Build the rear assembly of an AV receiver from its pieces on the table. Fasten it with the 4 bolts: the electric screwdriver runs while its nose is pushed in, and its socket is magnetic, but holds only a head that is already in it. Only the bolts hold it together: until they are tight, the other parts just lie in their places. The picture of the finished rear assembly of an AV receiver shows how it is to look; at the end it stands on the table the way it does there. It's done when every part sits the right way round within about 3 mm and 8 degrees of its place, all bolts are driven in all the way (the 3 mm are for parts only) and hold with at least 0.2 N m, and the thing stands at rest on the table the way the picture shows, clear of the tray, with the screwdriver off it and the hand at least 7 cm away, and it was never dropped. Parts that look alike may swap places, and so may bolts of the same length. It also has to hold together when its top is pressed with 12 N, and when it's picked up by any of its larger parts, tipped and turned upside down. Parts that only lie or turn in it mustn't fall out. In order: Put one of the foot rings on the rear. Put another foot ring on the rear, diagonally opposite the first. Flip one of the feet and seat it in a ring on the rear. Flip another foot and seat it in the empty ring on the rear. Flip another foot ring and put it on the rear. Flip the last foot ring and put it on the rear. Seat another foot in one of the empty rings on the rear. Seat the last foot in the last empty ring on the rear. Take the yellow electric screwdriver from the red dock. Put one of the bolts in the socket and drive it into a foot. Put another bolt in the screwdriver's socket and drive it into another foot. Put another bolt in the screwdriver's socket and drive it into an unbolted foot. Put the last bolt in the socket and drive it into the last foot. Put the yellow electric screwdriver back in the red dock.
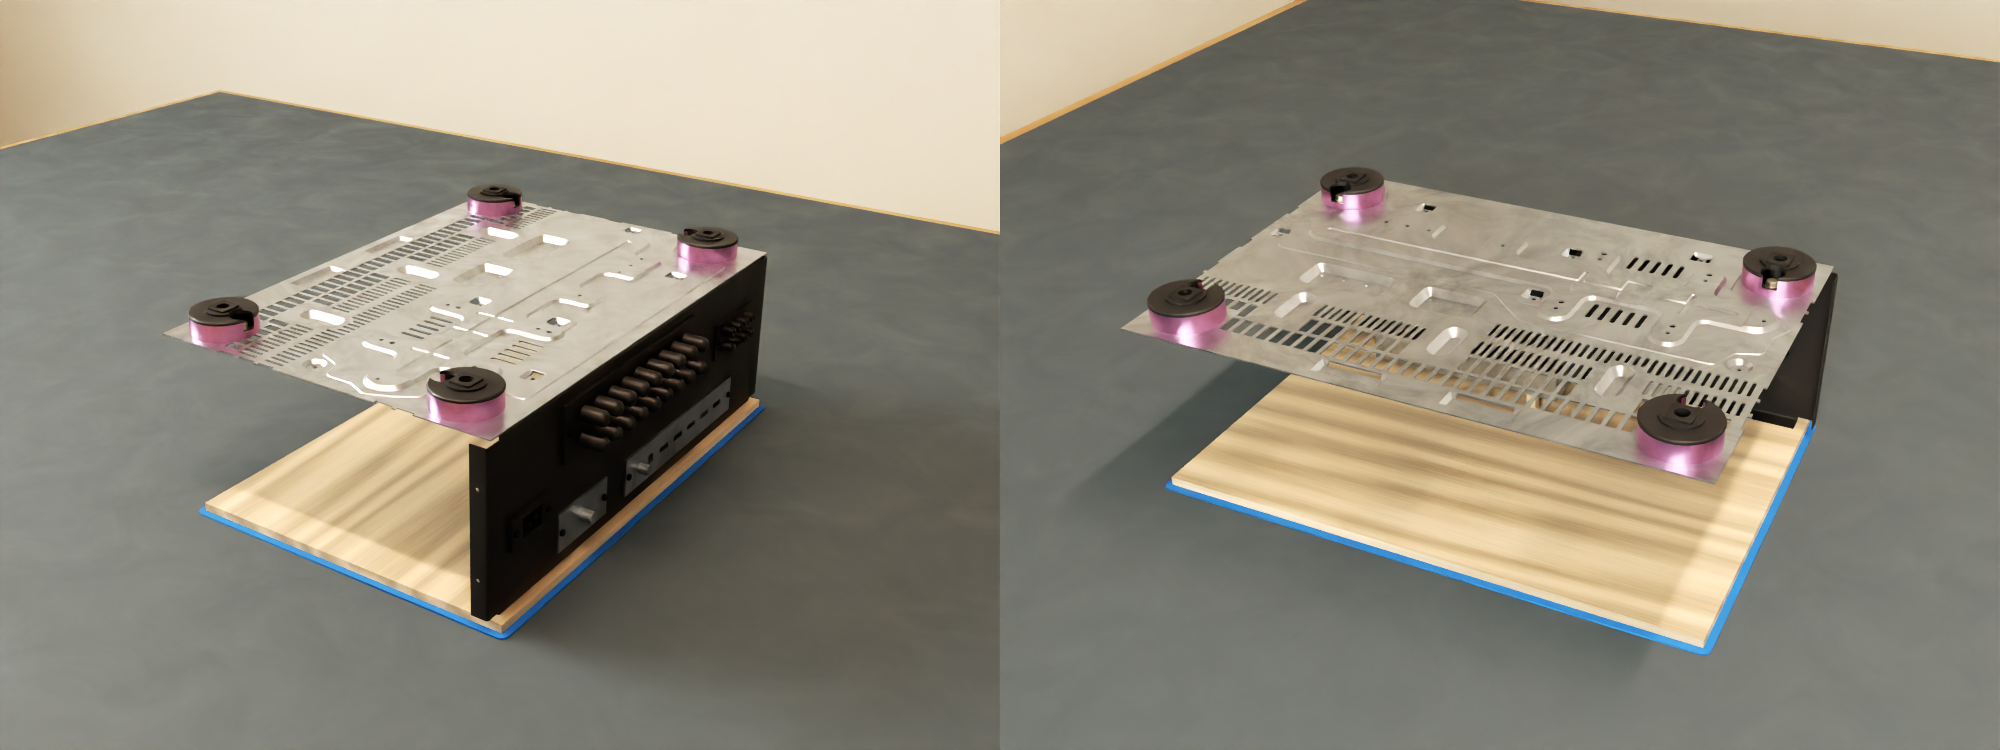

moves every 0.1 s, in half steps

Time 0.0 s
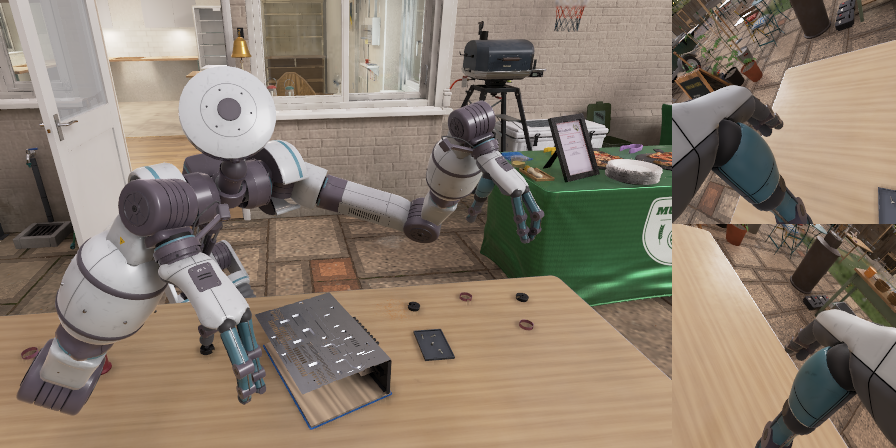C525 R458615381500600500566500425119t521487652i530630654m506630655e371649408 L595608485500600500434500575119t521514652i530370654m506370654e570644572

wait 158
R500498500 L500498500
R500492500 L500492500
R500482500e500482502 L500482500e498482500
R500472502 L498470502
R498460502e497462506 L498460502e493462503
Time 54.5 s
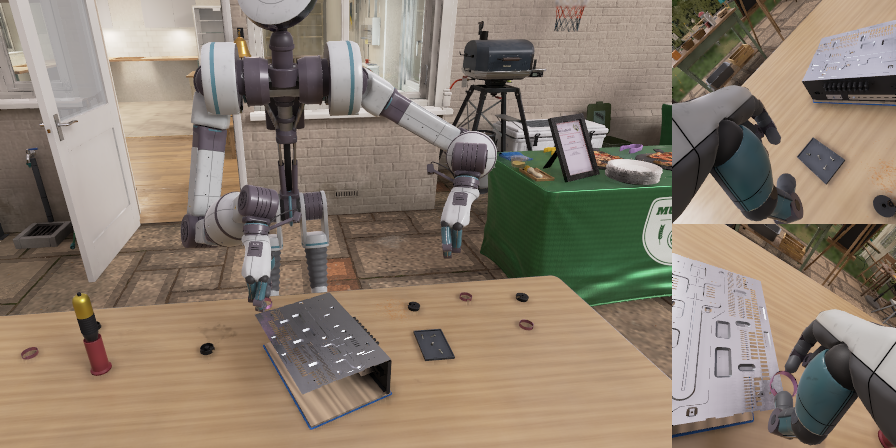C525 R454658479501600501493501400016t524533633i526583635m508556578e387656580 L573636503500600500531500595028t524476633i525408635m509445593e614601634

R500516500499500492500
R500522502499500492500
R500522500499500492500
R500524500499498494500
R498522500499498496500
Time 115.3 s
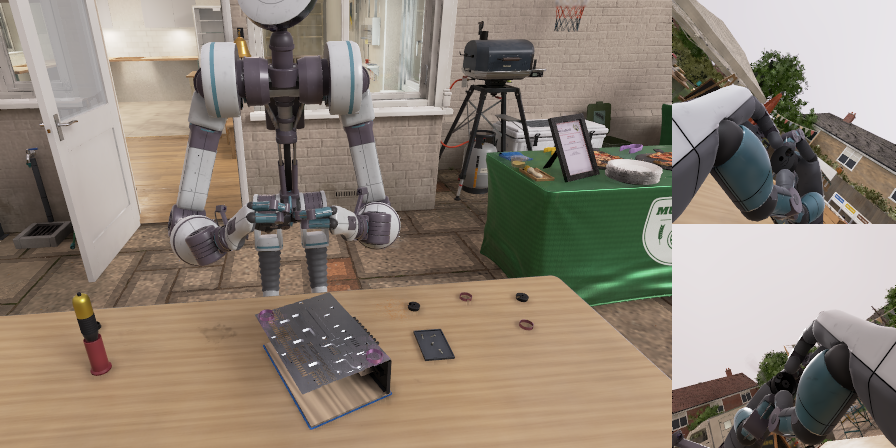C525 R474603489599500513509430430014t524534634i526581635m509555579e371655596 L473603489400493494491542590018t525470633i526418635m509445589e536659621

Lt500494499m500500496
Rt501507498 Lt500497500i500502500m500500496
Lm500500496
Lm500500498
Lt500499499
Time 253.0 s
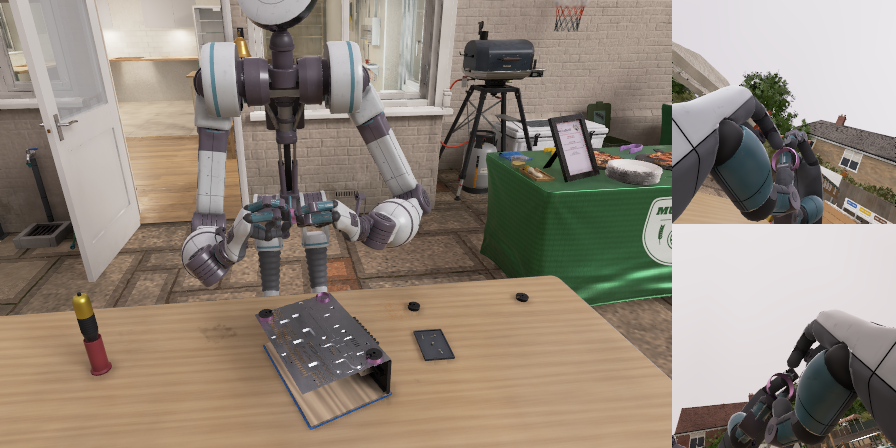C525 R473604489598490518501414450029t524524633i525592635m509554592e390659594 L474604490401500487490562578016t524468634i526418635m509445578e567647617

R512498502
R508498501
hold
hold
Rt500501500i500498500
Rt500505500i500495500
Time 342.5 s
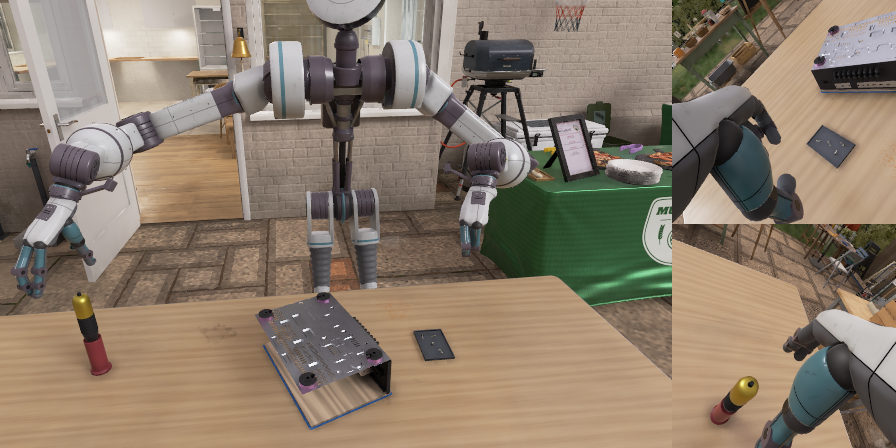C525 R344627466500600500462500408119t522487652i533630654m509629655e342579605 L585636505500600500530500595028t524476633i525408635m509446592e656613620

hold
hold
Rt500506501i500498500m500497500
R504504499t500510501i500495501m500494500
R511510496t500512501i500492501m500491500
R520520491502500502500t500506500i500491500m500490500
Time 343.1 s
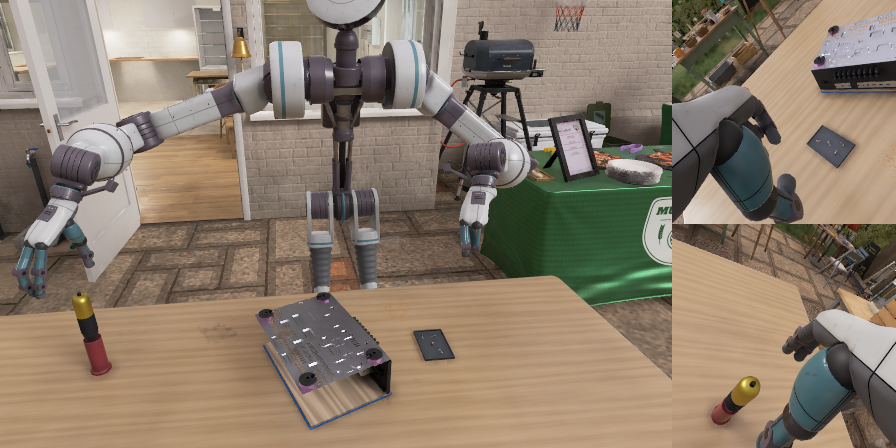C525 R345628466501600500462500408108t522496653i533624655m509624654e342579605 L585636505500600500530500595028t524476633i525408635m509446592e656613620

R524528488t500506500i500490500m500494500
R529536487502500502500i500496500m500494500
R529542487502500502500t500502500i501500500m500499500
R522550490t500505500i500498500m500497500
R516556493500500502500t500501500
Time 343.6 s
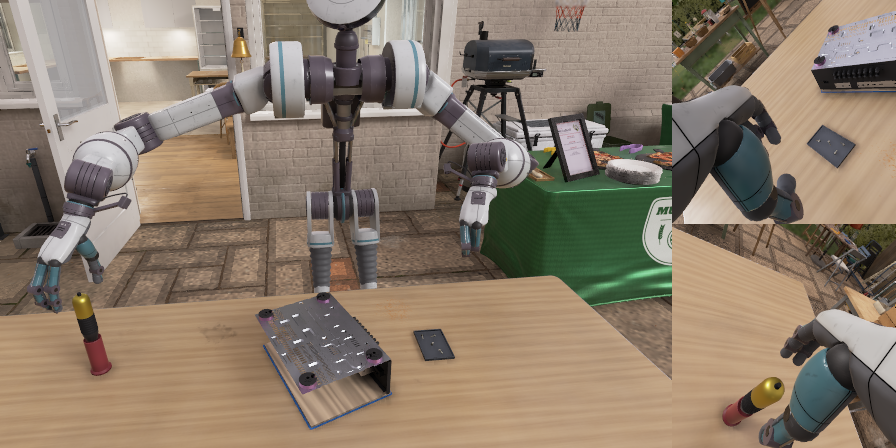C525 R351637463498600502462501408094t522502653i534616655m509616654e343580600 L585636504500600500530500595028t524476633i525408635m509446592e656613620

R509564497i500498500
R504566499
R500568500
R500564500
R502558498e513526498
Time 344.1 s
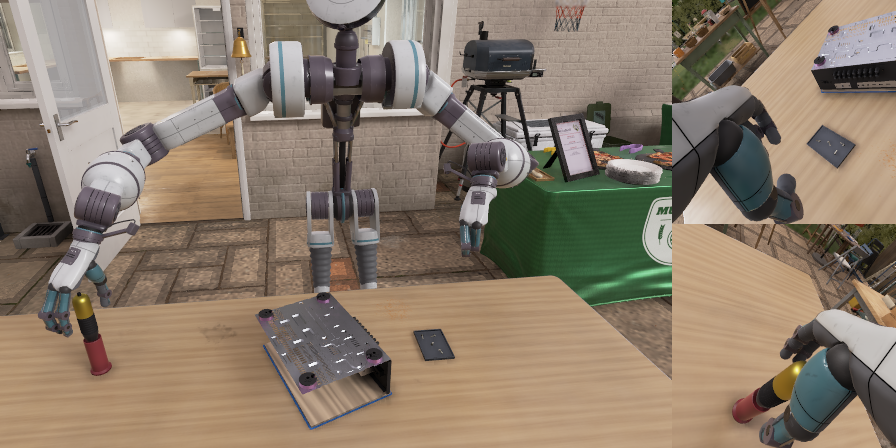C525 R352654462498600502461501408092t522502653i534614655m509615654e346589600 L585636505500600500530500595028t524476633i525408635m509446592e656613620

R502546498
R502532498
R502526502
R500514500
R498508500
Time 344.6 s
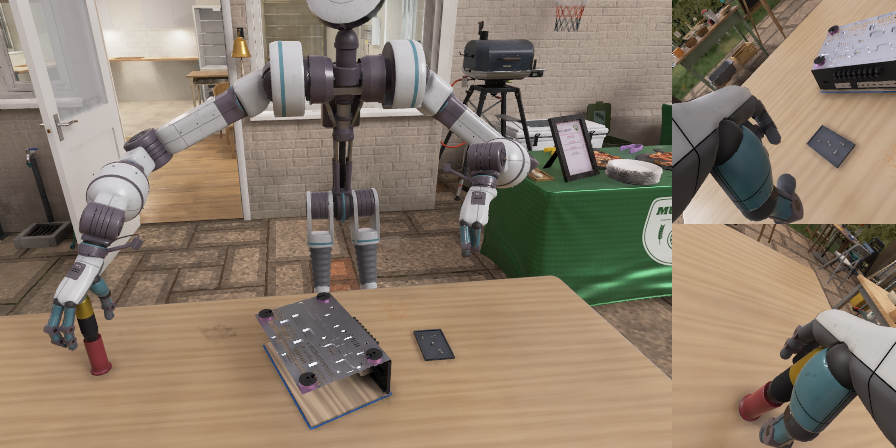C525 R353662462498600502461501408092t522502653i534614655m509615654e348593599 L585636505500600500530500595028t524476633i525408635m509446592e656613620

hold
hold
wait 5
R500502500
R500504500
R500506500
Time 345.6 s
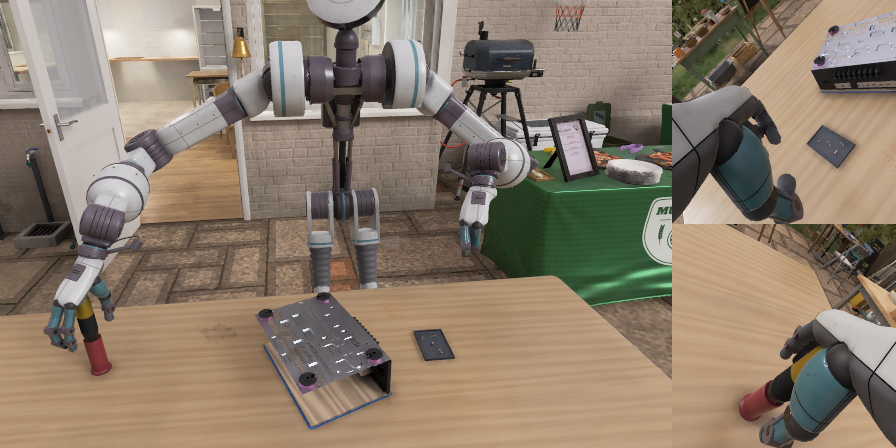C525 R352663462498600501461500408092t522502653i534614655m509615654e348593599 L585636505500600500530500595028t524476633i525408635m509446592e656613620

hold
R500506500
hold
Rt500502500m500499500
R500504502t500505500i500496500m500495500
Rt500506500i500495500
Rt500506500m500495500
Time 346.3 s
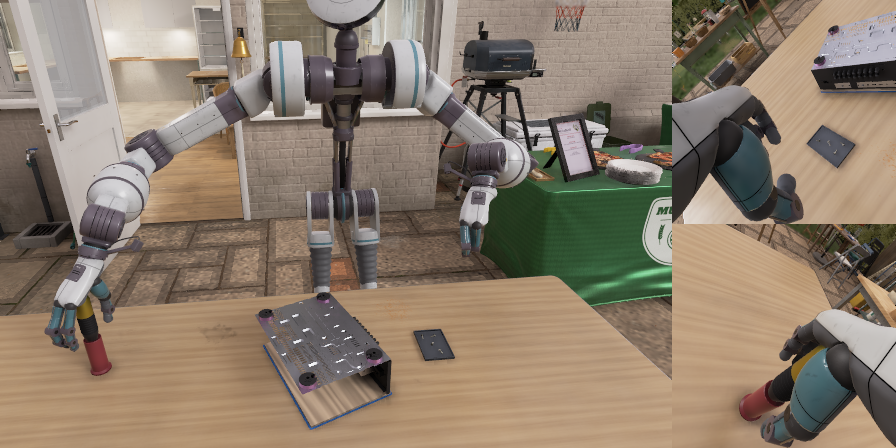C525 R352663462498600501461500408083t522507653i534610655m509611654e348594599 L585636505500600500530500595028t524476633i525408635m509446592e656613620

Rt500505500i500495500m500495500
Rt500505500i500495500m500495500
Rt500505500i500495500m500495500
Rt500505500i500495500m500495500
Rt500504500i500495500m500495500
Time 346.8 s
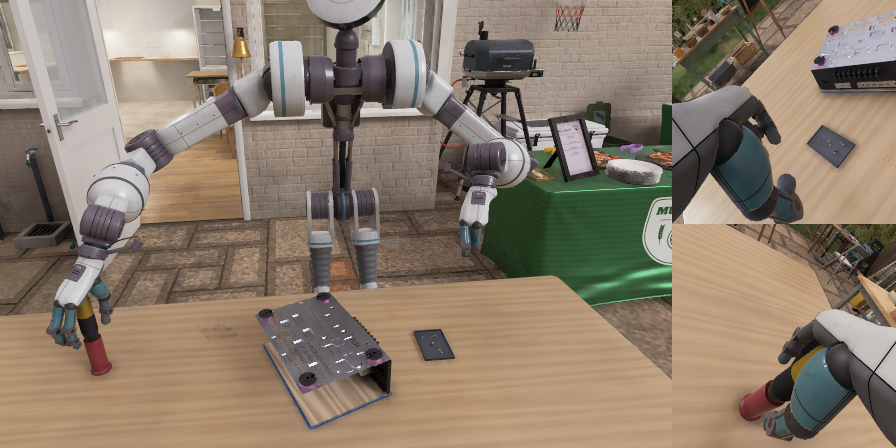C525 R352663462498600501461500408068t522514653i534603655m509603654e348594599 L585636505500600500530500595028t524476633i525408635m509446592e656613620

Rt500504500i500495500m500495500
Rt500504500i500495500m500495500
Rt500504500i500495500m500495500
Rt500503500i500495500m500495500
Rt500503500i500495500m500495500
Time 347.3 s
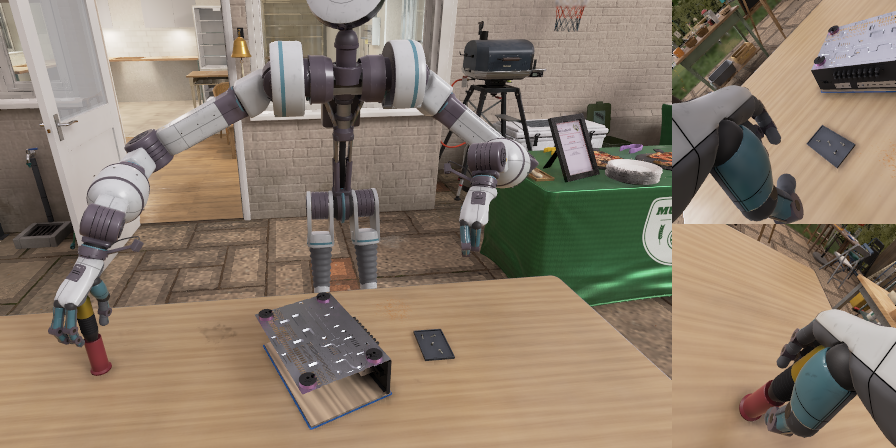C525 R352663462498600501461500408055t522520653i534596655m509595654e348594599 L585636505500600500530500595028t524476633i525408635m509446592e656613620

Rt500503500i500495500m500495500
Rt500504500i500495500m500495500
Rt500504500i500495500m500495500
Rt500504500i500495500m500496500
Rt500504500i500495500m500495500
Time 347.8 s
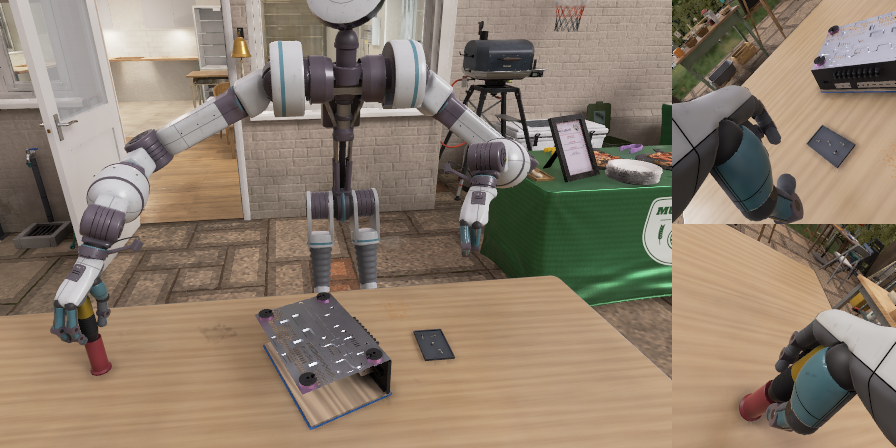C525 R352663462498600501461500408042t522525653i534588655m509588654e348594599 L585636505500600500530500595028t524476633i525408635m509446592e656613620

Rt500504500i500495500m500496500
Rt500504500i500495500m500496500
Rt499504500i500495500m500496500
Rt499504500i500495500m500496500
Rt500504500i500495500m500496500
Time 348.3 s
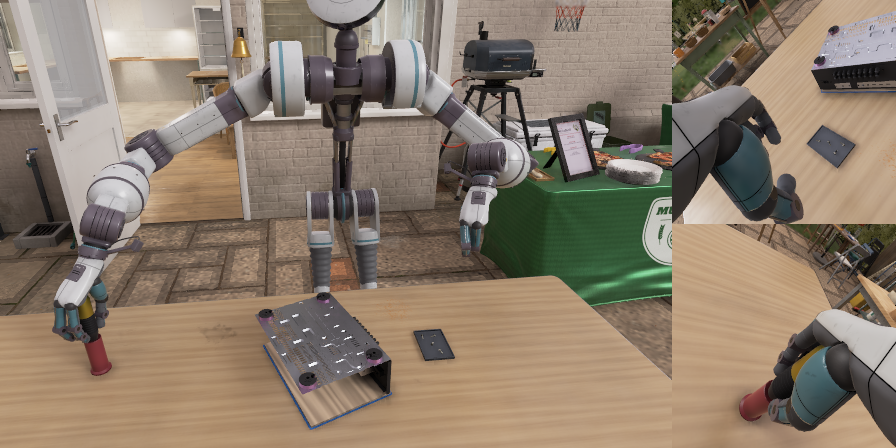C525 R352663462498600501461500408030t521530653i534580655m509582654e348594599 L585636505500600500530500595028t524476633i525408635m509446592e656613620

Rt500499500i500499500m500499500
Rt501509498i499496498m500496498
Rt502522494i498490496m500491496
Rt503534489i498484495m499485494
Rt503533489i498484495
R500502500t503533489i498483495m499485494
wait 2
Re547590510
hold
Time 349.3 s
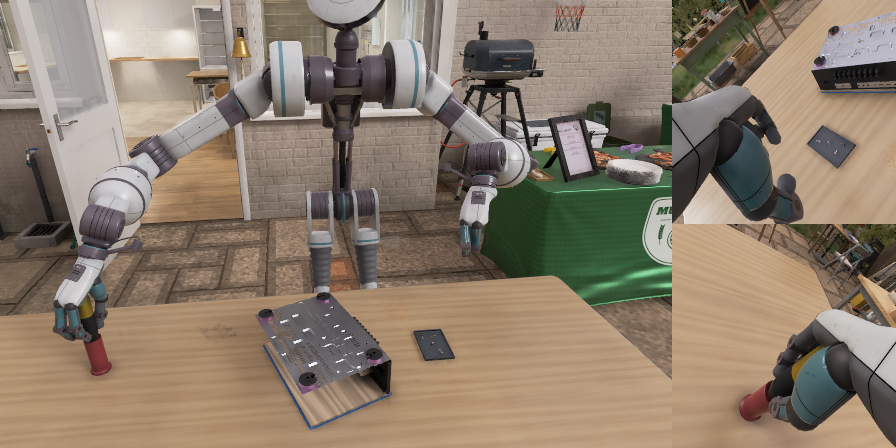C525 R353663462498600501461501408025t521533653i534578654m508580654e351598600 L585636505500600500530500595028t524476633i525408635m509446592e656613620

hold
hold
hold
R500500500 L498508498500498500500i500501499
R500494500 L495516493500496500500t500497500i500504499m500500499
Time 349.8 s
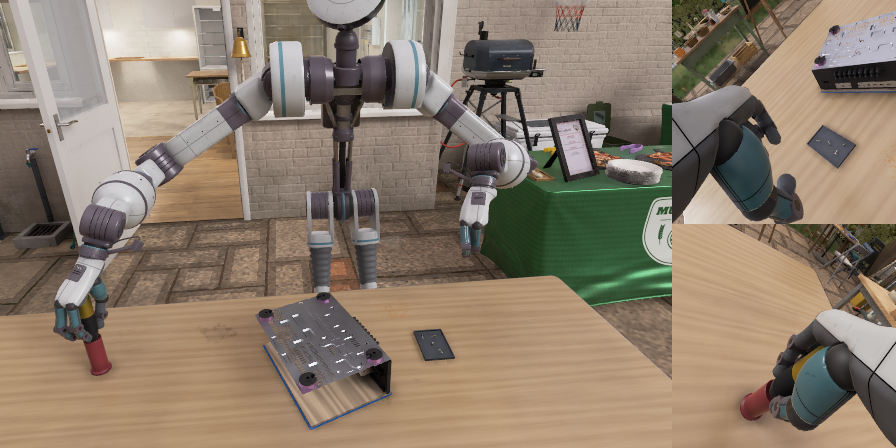C525 R353663462498600502461501408025t521533653i534578654m508580654e354605601 L585637504500600500530500596028t524476633i525409635m509446592e656613620

R500484500 L489532484500492500500t500495500i500505499m500501496
R498470500 L482548473500486500500t501493499i501507499
R498450500 L478566466500480500500t500495499m500500496
R500432500 L475578459500476500500t500495499i500505499m500500496
R502418500 L471588456500476500500i500503500m500500496
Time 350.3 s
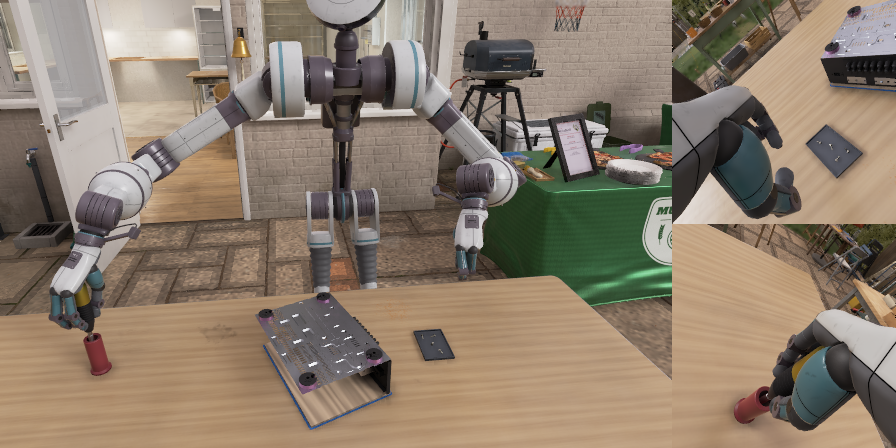C525 R352653462498600501461500408025t521533653i534578654m508580654e352601601 L580651496499600500515500599015t525468632i526417633m509446586e646624616

R504412501 L469590456498476498500t500496499i500504499m500500496
R513418504502494500500 L469590456498474498500t500497500i500503500m500500496
R527426507500488500500 L471588456498474498500t500496499i500504499m500500496
R548440515500482498500 L473582459498476500500t500497500i500503500m500500496
R569454522500474498500 L476572463498480500500t500496500i500504500m500499497
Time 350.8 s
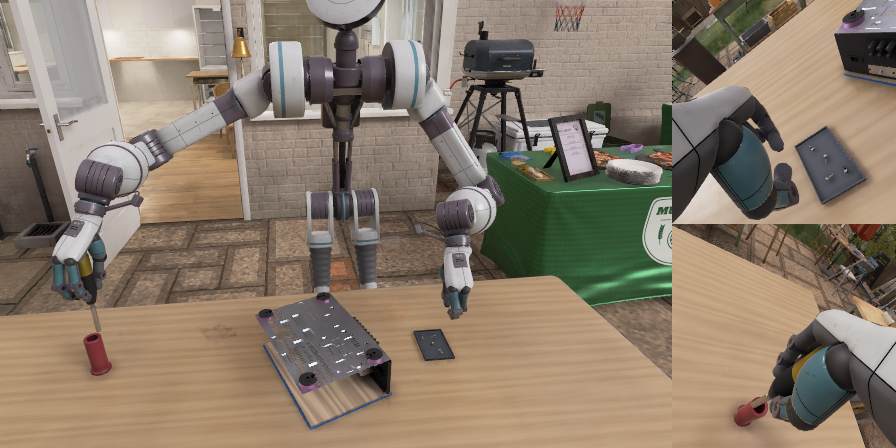C525 R358636463498600501468500405025t521533653i534578654m508580654e348593601 L573670486500600500496500600008t525463631i526422633m509446581e628639611

R585466527500468498500m500485494 L481558472498484498500
R594474531500464498500 L487540481498488498500t500496499i500503500m500498499
R598478531500464498500 L494522489t500496499i500504500
R600480530500462498500e493484507 Lt500496499
R602480530502462498500 L500504500t500496499i500504499
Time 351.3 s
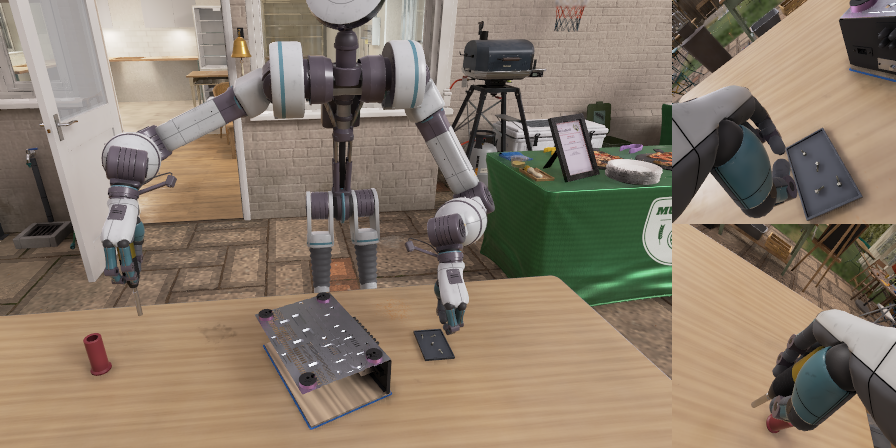C525 R383629471498600500501500400025t521533653i534578654m508580654e346591605 L570679481500600500487500599001t525457631i527427633m509444579e620643608

R602478530502462498500 Lt500496499i500504499
R600480530501462496500 Lt500496500
R600478530501462496500 L500500500t500497500i500503500
R598476530501462496500 Lt500497500i500503500
R600478530500462498500 Lt500497500
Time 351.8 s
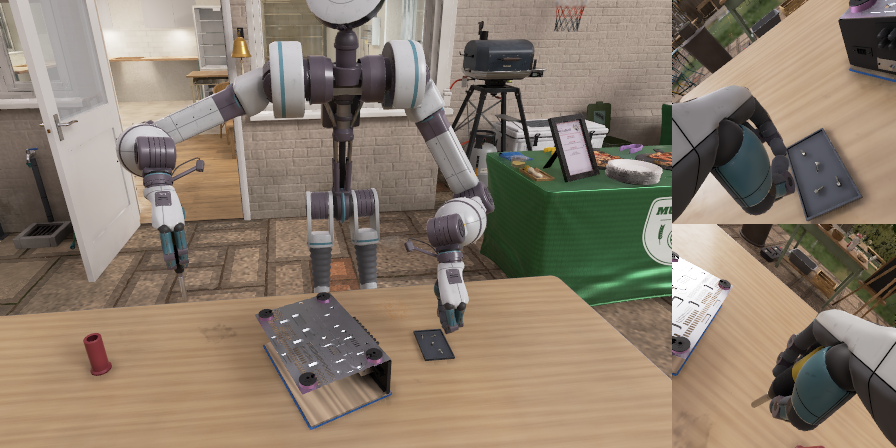C525 R408624479499600500533500406025t521533653i534578654m508580654e345586603 L570679481500600500488501599000t525452630i528432633m509444579e620643609

R594480529500464498500 Lt499503503i499496503m499502514
R585482527500468498500
R566484520503474496500
R544490514503482496500 Lm500500503
R523492506500490498500 Lt500501500m500499501
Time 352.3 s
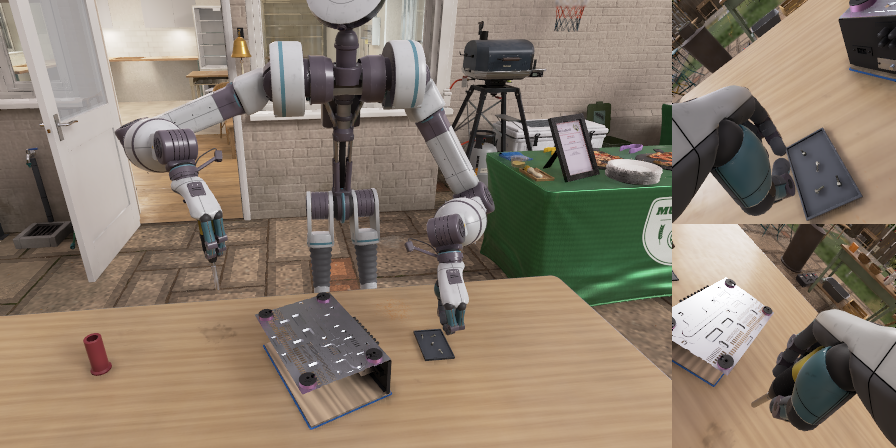C525 R425620484499600500553501415025t521533653i534578654m508580654e344583597 L570679481500600500488500599000t524455633i527428636m508446592e620643609

R510498504
hold
R500498500500500498500
hold
hold
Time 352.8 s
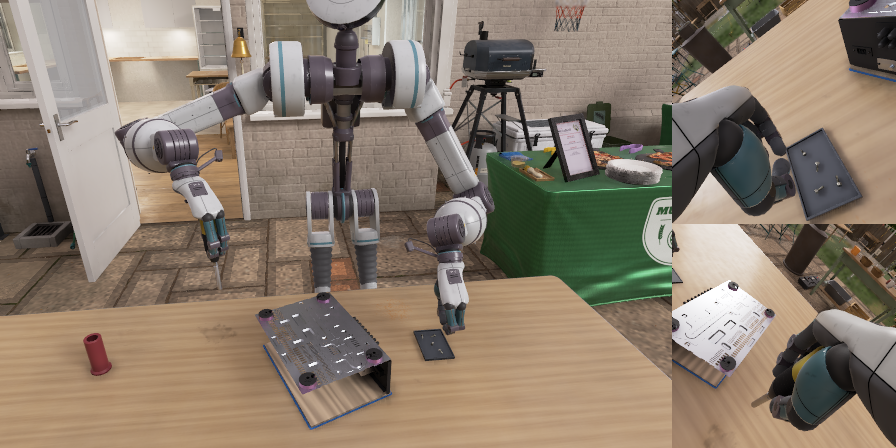C525 R425620484500600500554500416025t521533653i534578654m508580654e344583596 L570679481500600500488500599000t524455633i527428636m508446593e620643609

hold
hold
B500505500
B500513499
B501522499
B501525499
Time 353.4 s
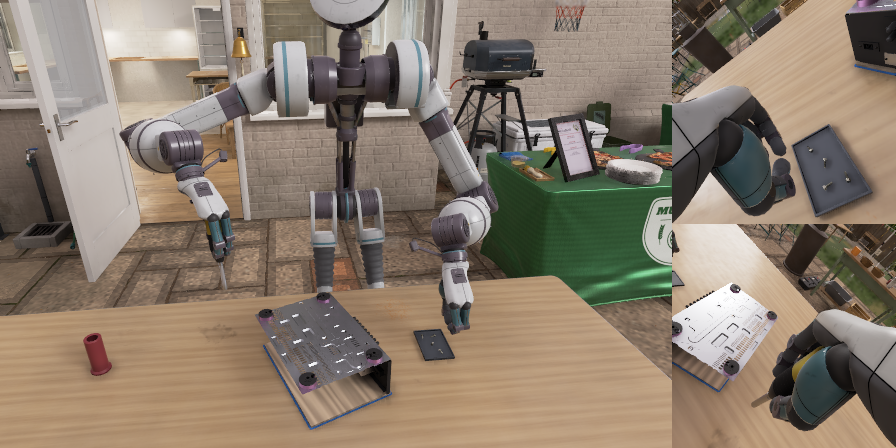C525 R428621485500600500554500416025t521533653i534578654m508580654e348583597 L573679482501600500488500599000t524455633i527428636m508446593e624643609

B501523499
B500515499
hold
hold
hold
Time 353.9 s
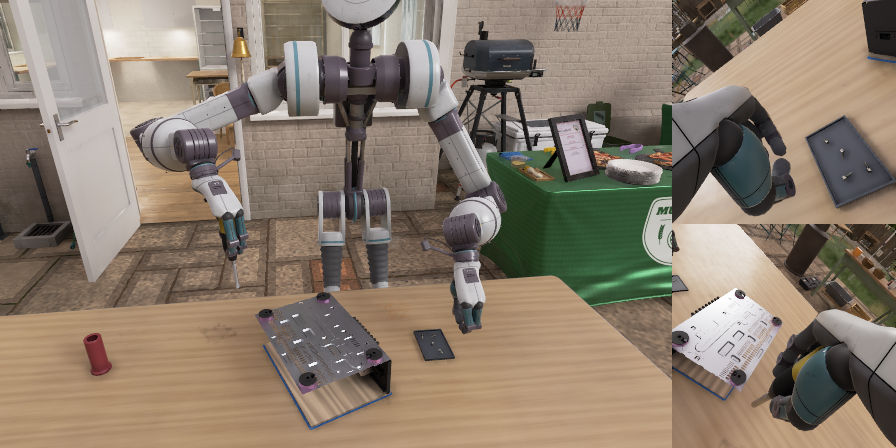C525 R435621486500600500554500416025t521533653i534578654m508580654e355583598 L580679482500600500488500599000t524455633i527428636m508446593e631643609

hold
hold
hold
hold
hold
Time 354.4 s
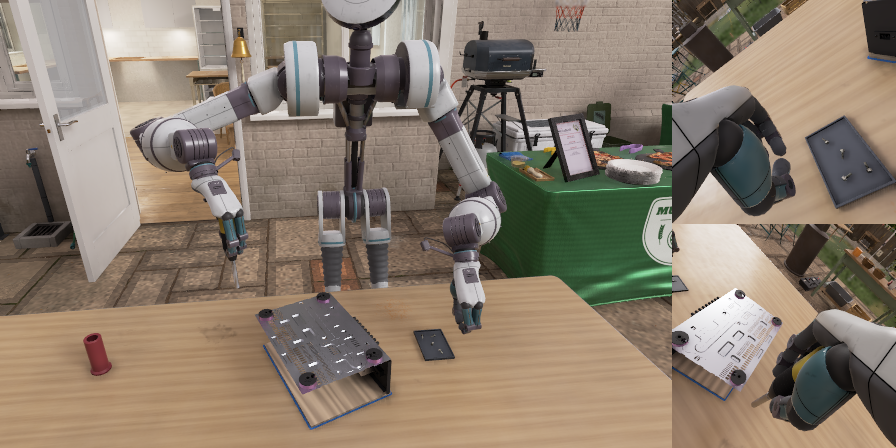C525 R436620486500600500554500416025t521533653i534578654m508580654e355583598 L581679482500600500488500599000t524455633i527428636m508446593e631643609

hold
hold
hold
hold
hold
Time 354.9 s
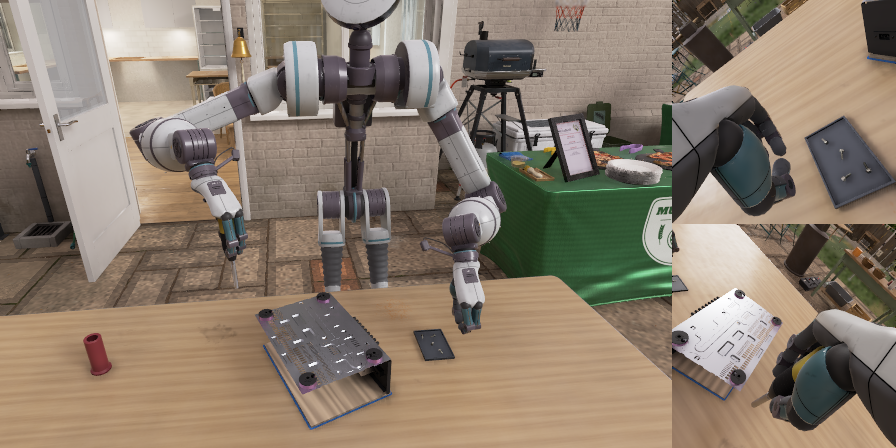C525 R436620486500600500554500416025t521533653i534578654m508580654e355583598 L580679482500600500488500599000t524455633i527428636m508446593e631643609

hold
hold
hold
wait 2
Rm499484493
hold
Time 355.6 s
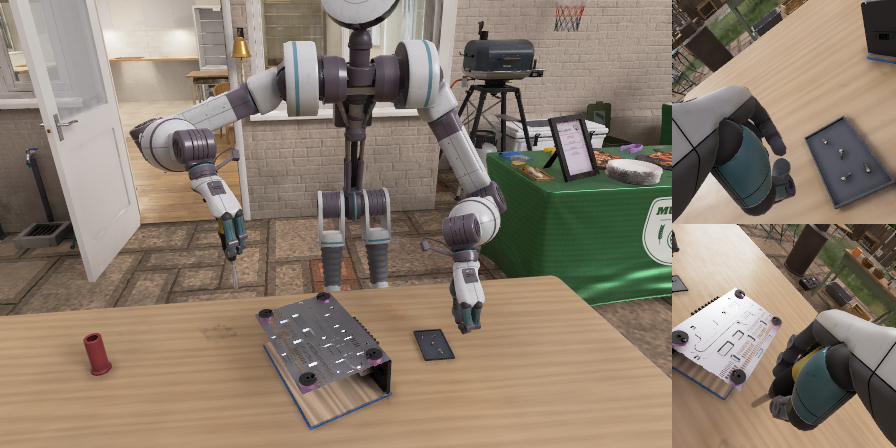C525 R436620486500600500554500416025t521533653i534578654m508580654e355583598 L580679482500600500488500599000t524455633i527428636m508446593e631643609

hold
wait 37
Rt503532489
hold
hold
hold
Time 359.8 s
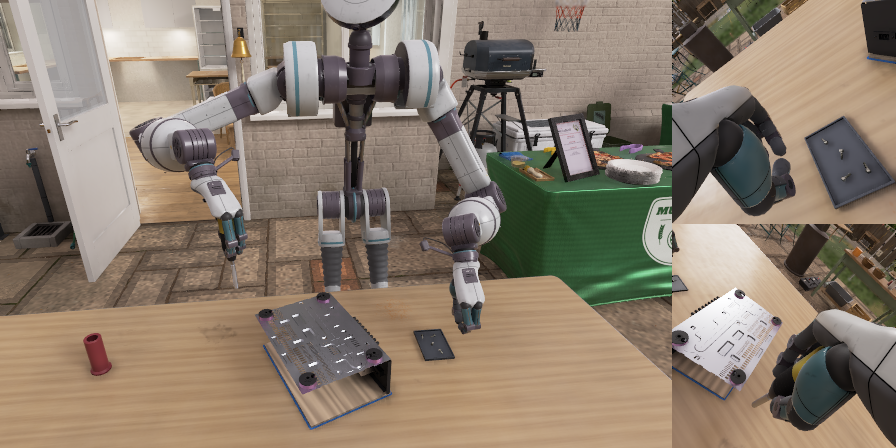C525 R436621486500600500554500416025t520533653i534578654m508580654e355583598 L580679482500600500488500599000t524455633i527428636m508446593e631643609

hold
hold
Rt504532489
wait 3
L498500502500498500500
L495500507500494502500
Ri497484494 L489502514501490504500
L482506523501482506500
L475512528503476507500
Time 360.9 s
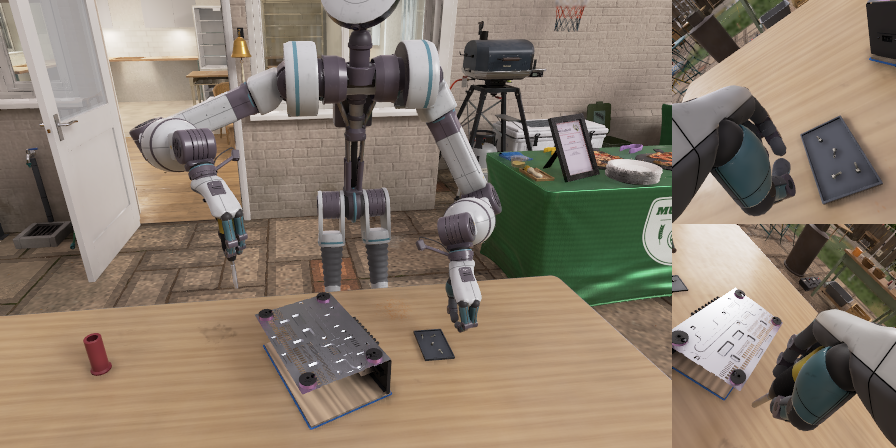C525 R436620486500600500554500416025t520533653i534578654m508580654e355583598 L578680486497600500479499598000t524455633i527428636m508446593e628645612

L470522533503470509500
L472530532503470509500
L477534528503472509500
L482530519501476508500
L490522512501482506500
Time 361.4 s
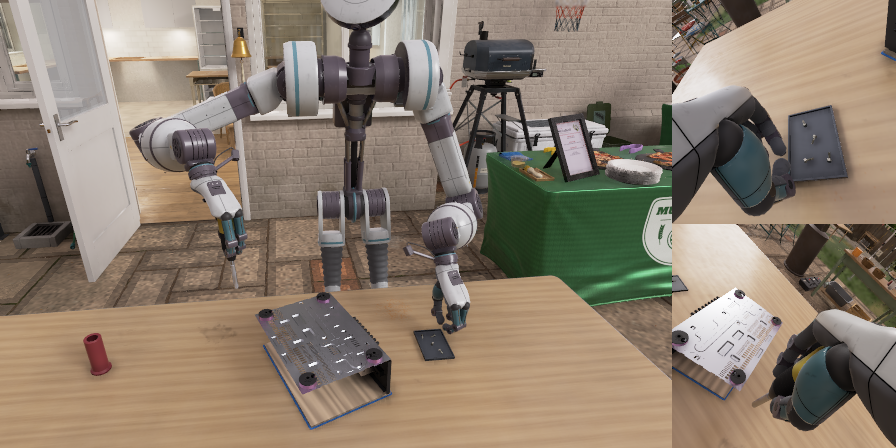C525 R436620486500600500554500416025t520533653i534578654m508580654e355583598 L571687492488599500457495590000t524455633i527428636m508446593e616652619

L495514507500490502500
hold
hold
hold
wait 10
L496502499
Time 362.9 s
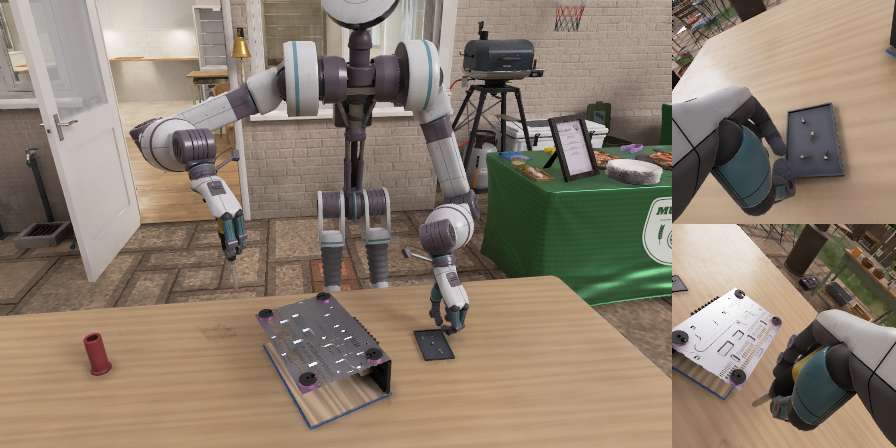C525 R436620486500600500554500416025t520533653i534578654m508580654e355583598 L571688493489599500455495589000t524455633i527428636m508446593e613653620

L489504496
L481508491
L474512487502500502500
L474518487
L478518488502502500500
